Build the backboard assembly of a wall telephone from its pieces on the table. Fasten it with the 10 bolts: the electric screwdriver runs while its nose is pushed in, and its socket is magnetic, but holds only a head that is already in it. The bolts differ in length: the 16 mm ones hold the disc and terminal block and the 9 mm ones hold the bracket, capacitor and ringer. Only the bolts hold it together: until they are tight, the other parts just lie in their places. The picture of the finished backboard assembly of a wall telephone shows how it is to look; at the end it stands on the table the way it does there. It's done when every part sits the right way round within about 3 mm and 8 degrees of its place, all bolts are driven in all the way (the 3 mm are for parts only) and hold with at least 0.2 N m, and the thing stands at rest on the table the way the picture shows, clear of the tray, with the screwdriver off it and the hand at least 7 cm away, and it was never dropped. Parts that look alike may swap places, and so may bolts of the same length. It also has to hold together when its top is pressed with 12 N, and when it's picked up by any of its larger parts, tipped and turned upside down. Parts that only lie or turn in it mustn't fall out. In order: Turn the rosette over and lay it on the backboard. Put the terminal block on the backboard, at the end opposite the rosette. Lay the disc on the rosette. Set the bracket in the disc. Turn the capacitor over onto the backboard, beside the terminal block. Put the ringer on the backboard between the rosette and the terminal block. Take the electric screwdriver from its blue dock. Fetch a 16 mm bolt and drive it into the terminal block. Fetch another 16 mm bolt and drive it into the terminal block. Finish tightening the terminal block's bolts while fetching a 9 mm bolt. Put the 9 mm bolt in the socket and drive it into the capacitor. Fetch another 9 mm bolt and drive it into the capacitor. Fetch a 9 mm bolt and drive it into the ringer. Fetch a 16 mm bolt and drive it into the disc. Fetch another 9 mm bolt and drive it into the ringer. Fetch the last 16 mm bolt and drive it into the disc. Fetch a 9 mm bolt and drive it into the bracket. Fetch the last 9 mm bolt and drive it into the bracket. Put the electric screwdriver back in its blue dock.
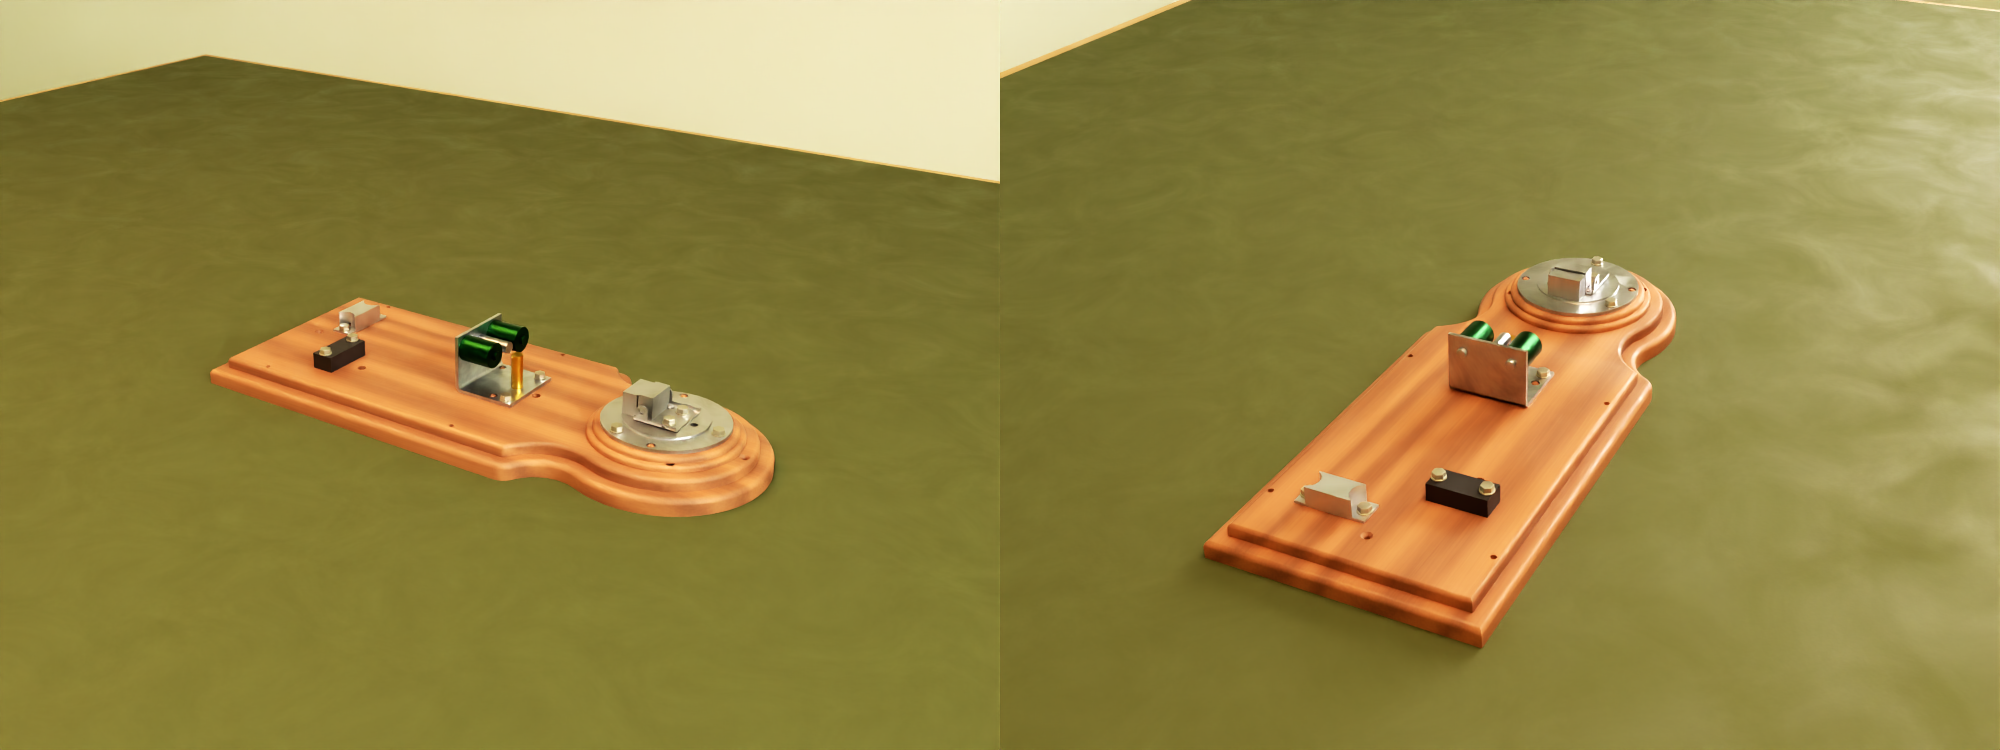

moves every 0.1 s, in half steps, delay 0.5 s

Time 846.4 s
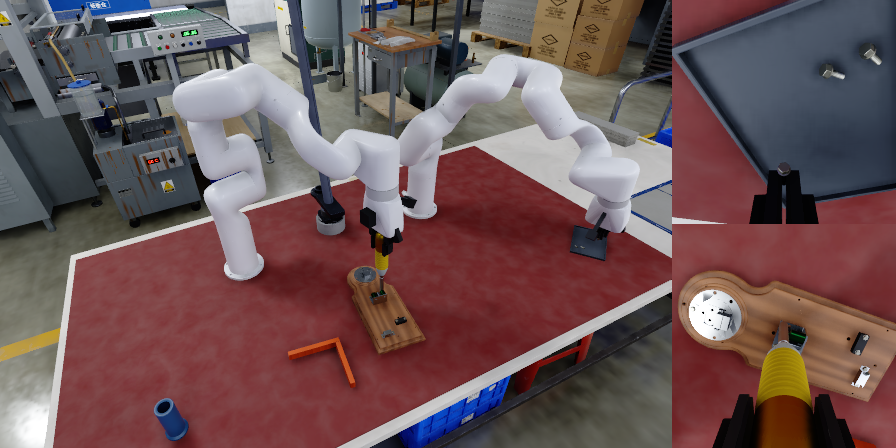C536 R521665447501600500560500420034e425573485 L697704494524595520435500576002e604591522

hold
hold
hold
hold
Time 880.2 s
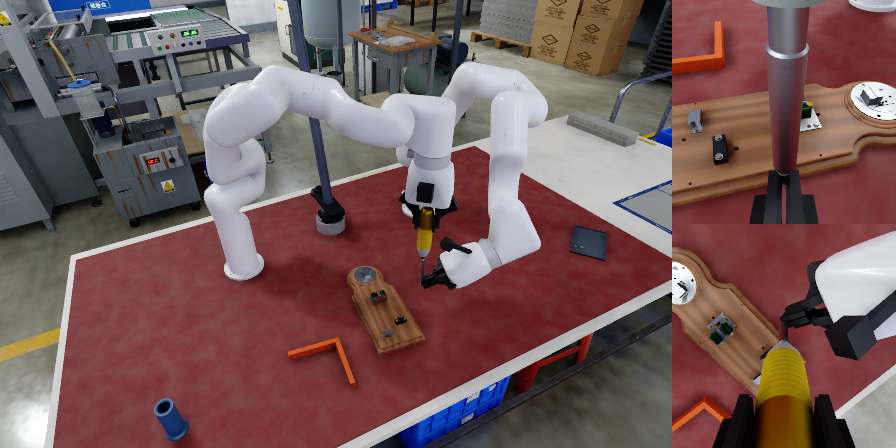C536 R546644440500600498592499460034e443580470 L550692440411544494493500600002e596589518

R500500500500516500500
R500498500500518500500
R500498500499518502500
R500498500499516502500
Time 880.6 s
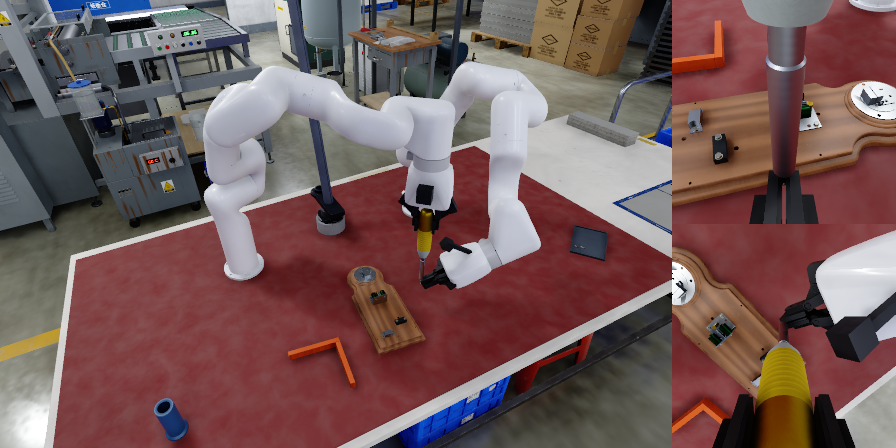C536 R546645440500600499592499460034e443580471 L550692440411544494493500600002e596589518

R500498500500510500500
R498498499500506500500
R500498500
hold
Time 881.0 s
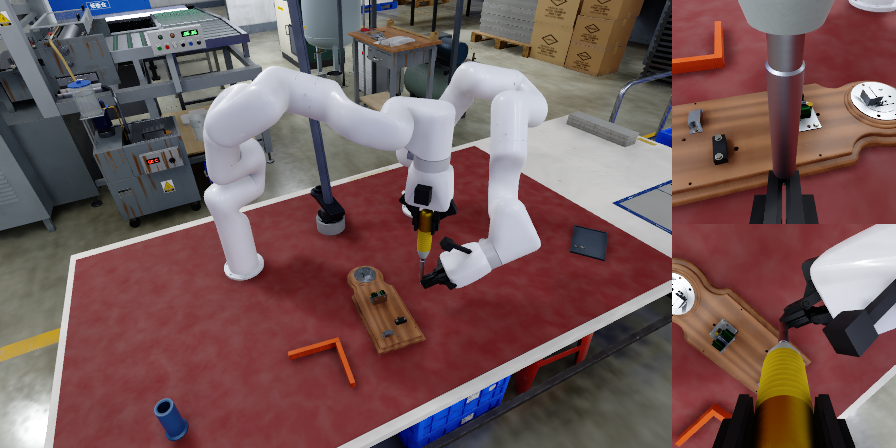C536 R546646440500600499586499449034e443580471 L550692440411544494493500600002e596589518

hold
Re501500508
hold
hold
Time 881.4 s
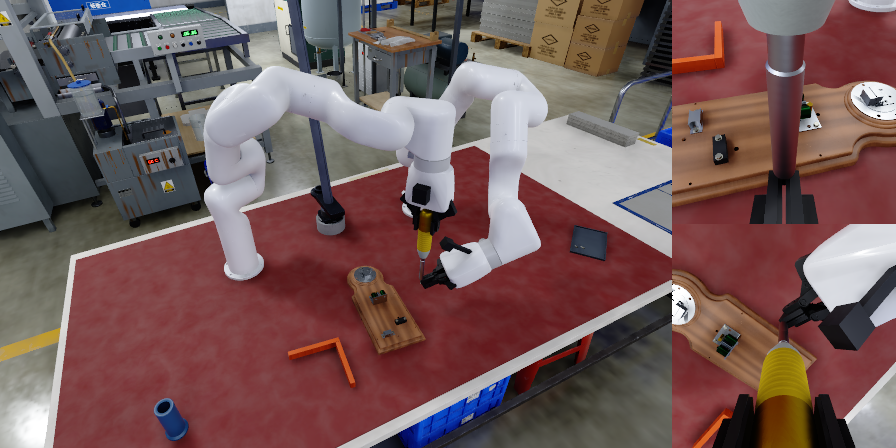C536 R546646440500600499582499443034e443580471 L550692440411544494493500600001e596589518

hold
hold
hold
hold
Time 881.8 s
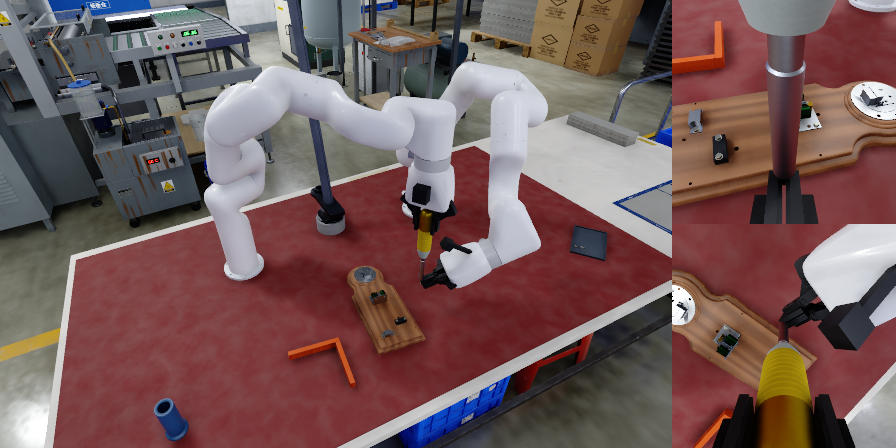C536 R546646440500600499582499443034e444580472 L550692440411544494493500600001e596589518

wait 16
L500500500502500501514
L500500500500500500504
L503500500500500500500
L516500502
L538502503
L558500504
L562500504
